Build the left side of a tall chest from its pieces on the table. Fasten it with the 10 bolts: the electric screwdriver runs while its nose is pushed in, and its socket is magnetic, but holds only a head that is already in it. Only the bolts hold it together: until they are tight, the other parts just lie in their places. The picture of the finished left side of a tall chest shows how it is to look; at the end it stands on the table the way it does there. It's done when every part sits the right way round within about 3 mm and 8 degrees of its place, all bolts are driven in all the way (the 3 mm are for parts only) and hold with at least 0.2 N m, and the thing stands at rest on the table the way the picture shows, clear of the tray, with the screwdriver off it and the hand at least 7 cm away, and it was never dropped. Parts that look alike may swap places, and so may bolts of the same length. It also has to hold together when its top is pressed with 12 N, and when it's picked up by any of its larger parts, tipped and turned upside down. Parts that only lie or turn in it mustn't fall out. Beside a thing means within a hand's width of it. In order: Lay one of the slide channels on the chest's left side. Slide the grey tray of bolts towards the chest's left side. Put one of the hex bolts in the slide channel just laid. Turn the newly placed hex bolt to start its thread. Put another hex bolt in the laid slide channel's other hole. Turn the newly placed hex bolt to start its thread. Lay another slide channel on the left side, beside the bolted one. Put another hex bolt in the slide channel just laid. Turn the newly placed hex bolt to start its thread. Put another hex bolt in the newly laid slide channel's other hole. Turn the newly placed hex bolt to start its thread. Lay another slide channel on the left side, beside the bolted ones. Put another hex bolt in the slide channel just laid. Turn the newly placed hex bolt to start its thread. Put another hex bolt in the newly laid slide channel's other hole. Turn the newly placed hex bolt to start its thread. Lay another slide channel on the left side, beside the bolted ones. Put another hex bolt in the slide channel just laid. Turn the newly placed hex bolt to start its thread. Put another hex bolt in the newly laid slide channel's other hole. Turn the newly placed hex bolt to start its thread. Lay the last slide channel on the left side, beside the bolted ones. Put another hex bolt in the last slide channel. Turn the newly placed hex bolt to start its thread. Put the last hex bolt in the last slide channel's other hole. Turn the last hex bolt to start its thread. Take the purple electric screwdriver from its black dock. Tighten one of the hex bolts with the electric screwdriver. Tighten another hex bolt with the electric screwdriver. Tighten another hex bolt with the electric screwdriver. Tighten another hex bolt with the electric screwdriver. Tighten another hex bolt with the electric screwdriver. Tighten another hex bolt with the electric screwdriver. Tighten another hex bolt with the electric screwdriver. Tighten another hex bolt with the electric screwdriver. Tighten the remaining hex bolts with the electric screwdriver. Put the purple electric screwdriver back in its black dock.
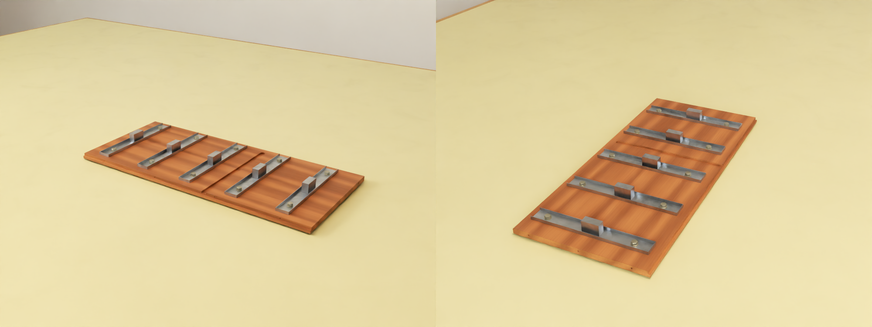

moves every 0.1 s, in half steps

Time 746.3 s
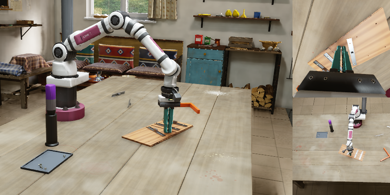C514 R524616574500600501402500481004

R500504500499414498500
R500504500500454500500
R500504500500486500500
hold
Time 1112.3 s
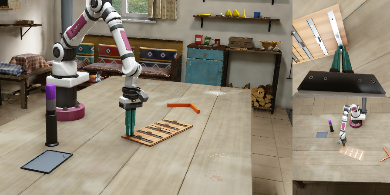C514 R488616563500600499415500448004

hold
hold
hold
R503502501501512497500
R500502500501552497500
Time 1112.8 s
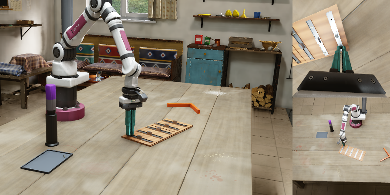C514 R488616563501600500410501456004

R500504500500588500500
R500504500500602500500
R500504500500604500500
R500502500502604499500
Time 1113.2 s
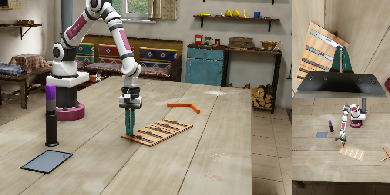C514 R488616563501600500405501530004

R502504499502604499500
R502504499500604500500
R502504499500604500500
R500502500499604498500
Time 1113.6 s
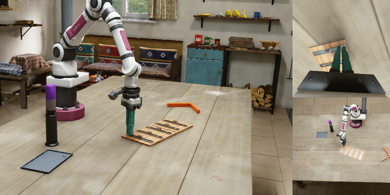C514 R488616562501600500454501589004

R500502500499604498500
R500504500500604500500
R502504499502604499500
R502504499502604499500
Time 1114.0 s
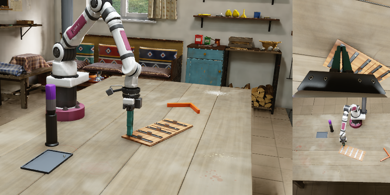C514 R488616562501600499531500595004

R500504500500604500500
R500502500499604498500
R500502500499602498500
R500504500500602500500
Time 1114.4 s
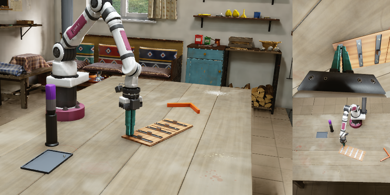C514 R487616562501600499589500545004

R500504500500604500500
R500504500502604499500
R499504498502604499500
R499504498500604500500
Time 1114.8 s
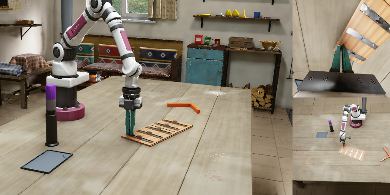C514 R487616562500600500595500468004

R500502500500602500500
R500504500500602500500
R500504500500604500500
R500504500500604500500
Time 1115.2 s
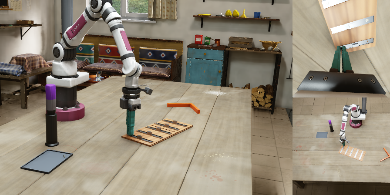C514 R487616563500600500544500410004

R498502501500604500500
R498504501500602500500
R498504501500602500500
R500504500500604500500
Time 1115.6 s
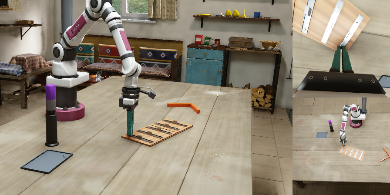C514 R487616563501600500468500405004

R500504500502590499500
R500502500502550499500
R500502500500516500500
hold
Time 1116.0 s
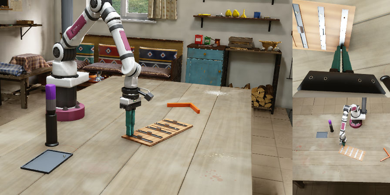C514 R487616563501600500439501421004

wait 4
R498502501500500500514
R498502501500500500507
hold
hold
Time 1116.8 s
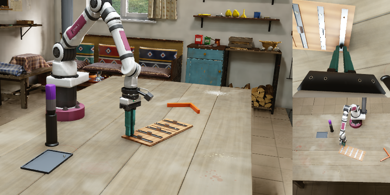C514 R487616563501600500439501421011

R500500500500496500500
R500500500500466500500
R500500500500422500500
R500500500500396500500
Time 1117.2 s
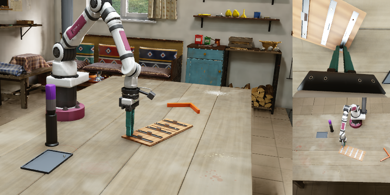C514 R487616563501600500474500403011

R499498498500390500500
R501500497500390500500
R502500499500392500500
R501500502500390500500
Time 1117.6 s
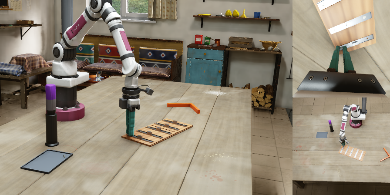C514 R487616563500600500554500416011

R500500500500390500500
R500500500500390500500
R500500500500390500500
R500500500500390500500
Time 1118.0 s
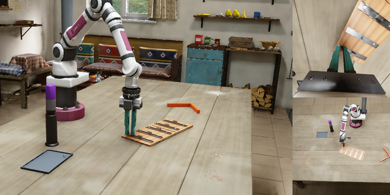C514 R487616562500600500599500484011

R500500500501390502500
R498500501501390502500
R499500503500390500500
R501500502500390500500
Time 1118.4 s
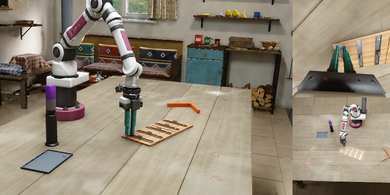C514 R487616562500600500578500563011

R500500500500390500500
R500500500500392500500
R500500500500392500500
R500500500500390500500
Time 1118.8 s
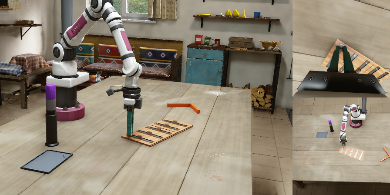C514 R488616562500600500506500600011

R500500500500392500500
R500500500500424500500
R500500500500468500488
hold
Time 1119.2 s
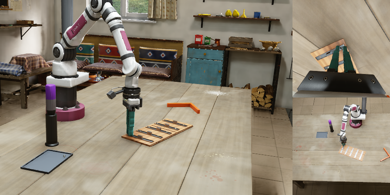C514 R488616563500600500461500592008

hold
hold
hold
hold
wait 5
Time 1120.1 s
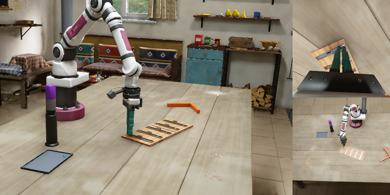C514 R488616563500600500462500592004

R500502500500506500500
R500502500500542500500
R500504500500580500500
R500504500499596498500
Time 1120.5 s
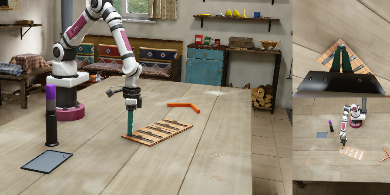C514 R488616562500600499501501600004

R500504500499598498500
R500504500500600500500
R500504500500600500500
R500504500499600498500
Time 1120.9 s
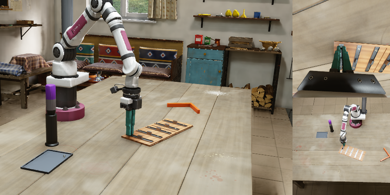C514 R487616562500600499569501572004

R500504500501602497500
R500502500501602497500
R500504500499600498500
R500504500500600500500
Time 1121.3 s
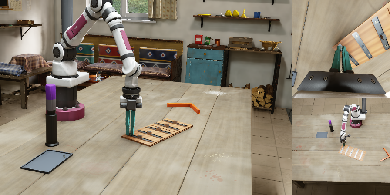C514 R487616562500600498600500504004

R500504500500600500500
R500504500499600498500
R500504500499600498500
R500504500501600497500
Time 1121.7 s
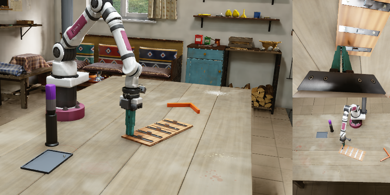C514 R487616563500600499575499434004

R500504500499600498500
R500504500499600498500
R500502500499600498500
R500504500499600498500
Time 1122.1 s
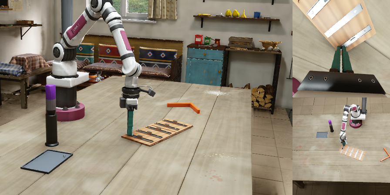C514 R487616563500600498509498400004

R500504500500600500500
R500504500500600500500
R500504500499592498500
R500504500499556498500
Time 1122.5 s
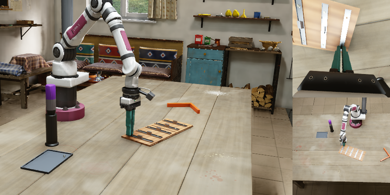C514 R487616563500600498444499417004

R500504500500520500500
hold
hold
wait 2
R500500500
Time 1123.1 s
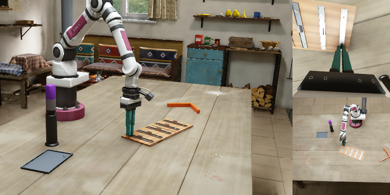C514 R487616563499600499440499420004

R500498500
R499496498
hold
R500498500
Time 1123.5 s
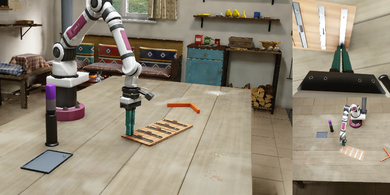C514 R487615563500600499440499420004

hold
hold
hold
hold
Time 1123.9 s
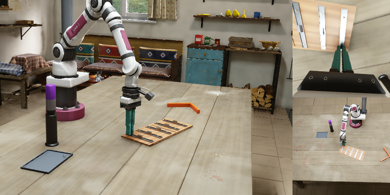C514 R487615563499600499441498420004

hold
hold
hold
hold
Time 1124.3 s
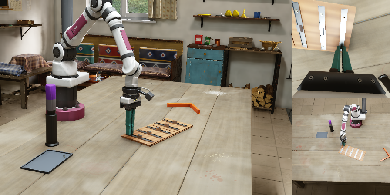C514 R487615563499600499441498420004

hold
hold
hold
hold
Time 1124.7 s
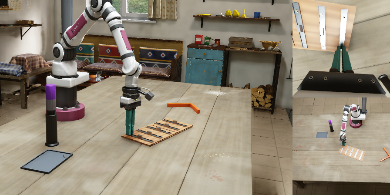C514 R487615563499600499441498420004

hold
hold
hold
hold
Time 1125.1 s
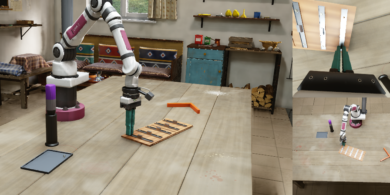C514 R487615563499600499441498420004

hold
hold
hold
hold
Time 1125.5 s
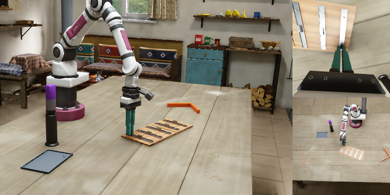C514 R487615563499600499441498420004

hold
hold
hold
hold
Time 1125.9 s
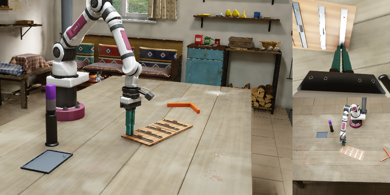C514 R487615563499600499441498420004

hold
hold
hold
hold
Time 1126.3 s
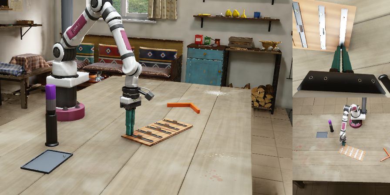C514 R487615563499600499441498420004

hold
hold
hold
hold
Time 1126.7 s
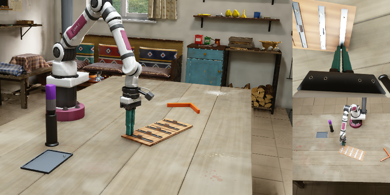C514 R487615563499600499441498420004

hold
hold
hold
hold
